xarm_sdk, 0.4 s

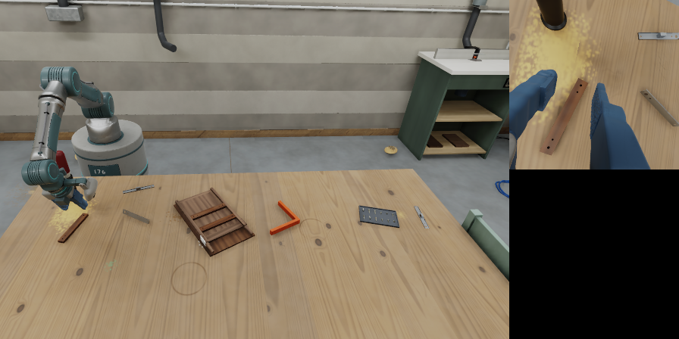R 599 69 833, -44 13 -89, 7 99 10, 52. Base. Camera 1591 582 1654, -82 10 -56, 10 99 3
arm.set_servo_cartesian([599.1, 68.5, 832.9, 173.4, -26.2, 178.6])
arm.set_gripper_position(489)
base.move(0.0, 0.0, 0.0)

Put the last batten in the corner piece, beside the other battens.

arm.set_servo_cartesian([593.9, 74.4, 828.4, 179.7, -30.0, 164.5])
